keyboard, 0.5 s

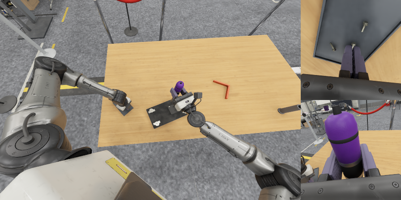R 135 467 244, -44 -1 90, 90 0 44, 36. L -181 740 233, 5 100 -3, 52 0 85, 2. Base. Head 34 68. Camera 1516, 0 93 37, 100 0 0

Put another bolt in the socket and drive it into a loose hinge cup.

R> x36 L> r11 x2
